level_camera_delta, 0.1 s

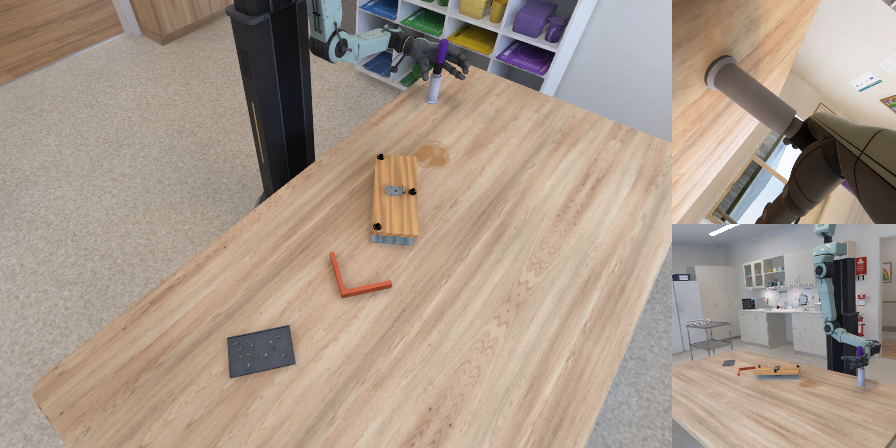R 367 795 1288, 23 4 -97, 97 5 23, 115, tips 20 -13 147, 27 121 150, 5 126 150, -16 126 145. Base. Camera 945, 0 78 63, 100 0 0

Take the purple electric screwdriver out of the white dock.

R500500498499500500499t502506502i500492500m500495500r500499501 B500500500
